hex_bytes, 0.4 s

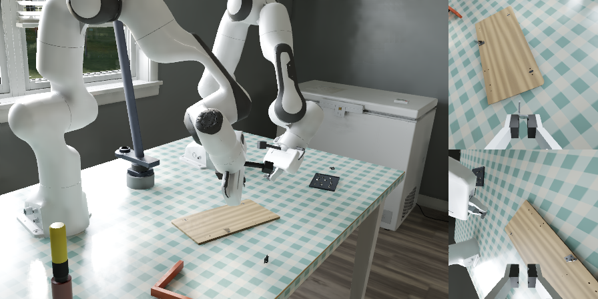R 76 483 1173, 35 77 53, -9 59 -80, 10. L 186 538 1365, -52 78 -35, -30 22 93, 10. Camera 635, 2 31 95, 100 -5 0

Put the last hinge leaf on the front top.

89D675792A378FB5A1DFE921721836887A4354EE92
